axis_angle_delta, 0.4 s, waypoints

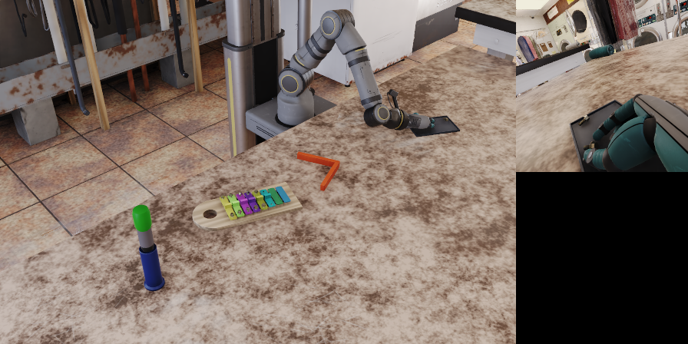R 472 200 14, -23 87 -44, 97 26 0, 6, tips 12 25 105, 13 51 106, 5 37 62. Base. Camera 1352 -1253 967, -63 52 -58, 65 76 -3

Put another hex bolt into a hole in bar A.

position: 0.2 0.1 0.0; rotation: -0.01 0.00 1.00 5.0; gripper: 0.5; thumb: 0.1 0.2 0.0; index: 0.0 0.0 0.0; middle: 0.0 0.0 0.0
